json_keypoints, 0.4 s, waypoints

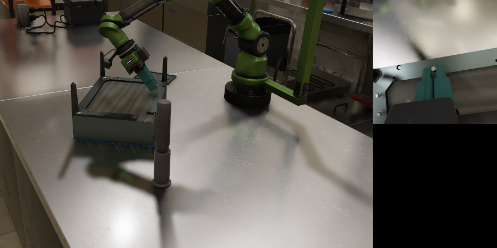R 383 -21 109, -49 36 -80, 59 81 0, 6. Camera 977 1098 604, -49 -75 -44, -85 52 5
{"arm": {"points": [441.4, -64.2, 204.8, 375.5, -31.9, 108.9, 390.9, -10.9, 109.0]}}

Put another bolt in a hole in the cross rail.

{"arm": {"points": [440.7, -64.0, 200.6, 376.6, -29.3, 104.8, 388.4, -13.1, 104.8]}}
